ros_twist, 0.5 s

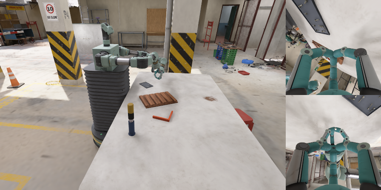R 522 140 166, 17 53 -83, -69 66 28, 14, tips 0 -15 133, 13 7 133, -13 7 133. L 527 168 72, -23 -68 -69, 41 58 -71, 0, tips 0 8 132, 7 -4 131, -7 -4 131. Base. Camera 585 -1430 702, -13 88 -47, 99 14 0

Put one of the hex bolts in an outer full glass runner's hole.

right_twist: {linear: {x: 0.010, y: 0.028, z: -0.029}, angular: {x: 0.00, y: 0.00, z: 0.00}}
right_gripper: {position: 0.014}
right_thumb: {thumb_x: 0.000, thumb_y: 0.000, thumb_z: 0.000}
right_index: {index_x: 0.000, index_y: 0.000, index_z: 0.000}
right_middle: {middle_x: 0.000, middle_y: 0.000, middle_z: 0.000}
left_twist: {linear: {x: 0.002, y: 0.000, z: 0.002}, angular: {x: 0.01, y: 0.10, z: 0.11}}
left_gripper: {position: 0.000}
left_thumb: {thumb_x: 0.000, thumb_y: 0.000, thumb_z: 0.000}
left_index: {index_x: 0.000, index_y: 0.000, index_z: 0.000}
left_middle: {middle_x: 0.000, middle_y: 0.000, middle_z: 0.000}
cmd_vel: {linear: {x: 0.000, y: 0.000}, angular: {z: 0.000}}
